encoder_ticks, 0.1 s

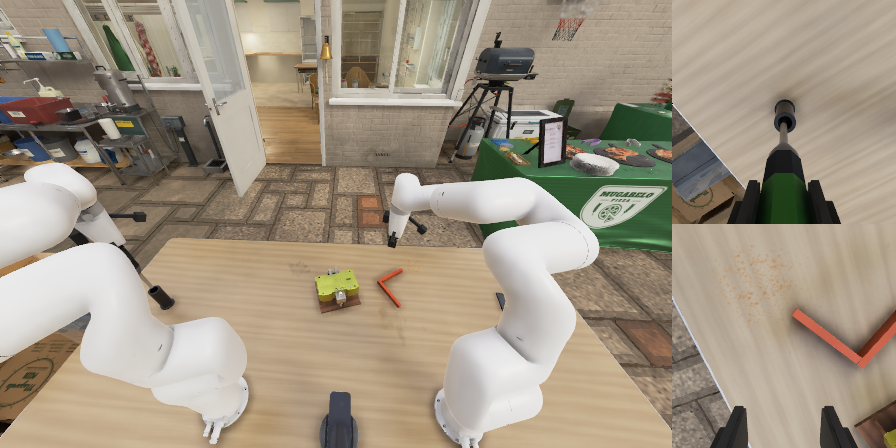R joints 14 17 0 106 0 58 125, 584 -200 169, 0 -1 -100, -94 35 0, 50. L joints -18 -5 -31 110 -4 74 -82, 348 684 298, -1 1 -100, -56 -83 0, 32. Camera -76 4 816, 75 4 -66, 5 -100 0
2210,2236,2044,3253,2050,2702,3465,50,1844,1993,1694,3297,2008,2893,1116,32

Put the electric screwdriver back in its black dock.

2210,2236,2044,3253,2050,2702,3465,50,1843,1989,1694,3317,2005,2877,1117,22
